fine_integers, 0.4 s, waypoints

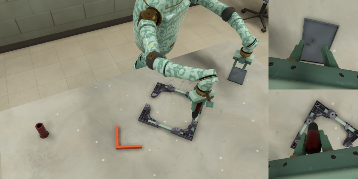R 593 -485 185, -1 0 -100, -51 -86 0, 32. L 621 83 47, 0 0 -100, 99 13 0, 46. Base. Camera 774 -1204 1086, -41 51 -75, 78 63 0
59328,-48458,18543,-30311,8243,106,3158,62135,8297,4743,-20661,-23628,16,4635,0,0,0

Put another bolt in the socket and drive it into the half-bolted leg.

59458,-48363,18565,-30318,8239,127,0,62136,8302,4735,-20661,-23628,18,4635,4,4,6
